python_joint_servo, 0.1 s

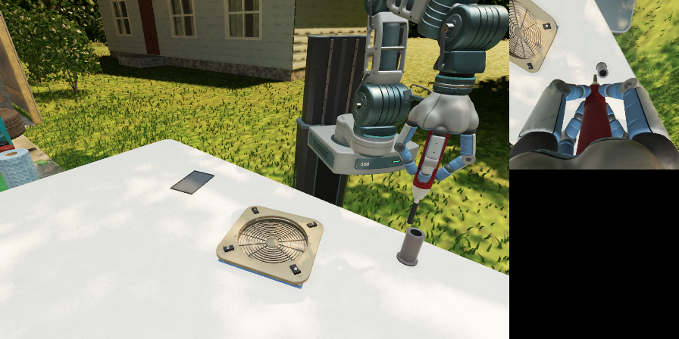R joints 14 -10 -20 132 2 66 -55, 449 -62 257, 2 -2 -100, 66 75 0, 27, tips 0 -21 156, 23 0 156, 0 25 156, -22 0 157. Torso joints 583. Base. Camera 879 -498 523, -87 15 -47, 17 98 0
arm.servo_j([0.248, -0.181, -0.345, 2.306, 0.035, 1.160, -0.954])
arm.gripper.move(0.027)
arm.move_thumb(0.000, -0.021, 0.156)
arm.move_index(0.023, 0.000, 0.156)
arm.move_middle(0.000, 0.025, 0.156)
arm.move_ring(-0.022, 0.000, 0.157)
torso.move(0.583)
base.move(0.000, 0.000, 0.000)

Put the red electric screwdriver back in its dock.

arm.servo_j([0.212, -0.193, -0.348, 2.330, 0.026, 1.140, -0.929])
arm.gripper.move(0.012)
arm.move_thumb(0.001, 0.001, 0.144)
arm.move_index(-0.014, -0.005, 0.130)
arm.move_middle(0.003, -0.010, 0.134)
arm.move_ring(0.018, -0.004, 0.128)
